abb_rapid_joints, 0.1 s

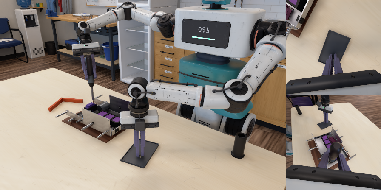R joints 48 105 -61 98 139 -64 -80, 385 -443 198, 32 57 -76, 87 -49 0, 30. L joints 63 0 -73 66 58 -93 108, 487 -34 24, 0 0 -100, -73 68 0, 6. Torso joints 348. Base. Camera 990 442 577, -67 -61 -42, -67 74 -1
T_ROB_R: MoveAbsJ [48.1,104.6,-60.9,98.3,139.0,-63.7,-79.5], vmax, fine, tool0;
T_ROB_R: g_MoveTo 29.6;
T_ROB_L: MoveAbsJ [62.6,-0.3,-72.6,66.1,58.0,-93.5,108.3], vmax, fine, tool0;
T_ROB_L: g_MoveTo 6.5;
Set_torso [348.3];
Set_base [0.0,0.0,0.0];

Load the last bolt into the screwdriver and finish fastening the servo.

T_ROB_R: MoveAbsJ [48.1,104.7,-60.8,98.4,139.0,-63.8,-79.4], vmax, fine, tool0;
T_ROB_R: g_MoveTo 0.0;
T_ROB_L: MoveAbsJ [62.6,-0.6,-73.3,65.6,58.2,-92.7,103.4], vmax, fine, tool0;
T_ROB_L: g_MoveTo 7.2;
Set_base [-0.2,0.0,0.0];
